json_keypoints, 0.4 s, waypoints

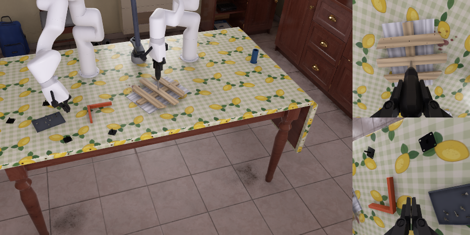R 491 -490 852, 19 35 -92, -7 -93 -37, 2. L 396 19 955, 0 1 -100, -94 -35 0, 31. Camera 1942 -414 1961, -72 25 -65, 31 95 3
{"right": {"points": [468.4, -531.5, 962.4, 491.5, -479.5, 856.2, 489.9, -499.8, 848.2]}, "left": {"points": [396.2, 17.2, 1075.0, 372.1, 9.9, 955.0, 419.8, 27.5, 955.1]}}

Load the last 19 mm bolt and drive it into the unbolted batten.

{"right": {"points": [470.2, -480.5, 967.7, 485.9, -421.8, 863.8, 479.2, -438.6, 855.2]}, "left": {"points": [395.5, 19.0, 1069.3, 385.7, 16.4, 949.3, 404.5, 23.3, 949.3]}}
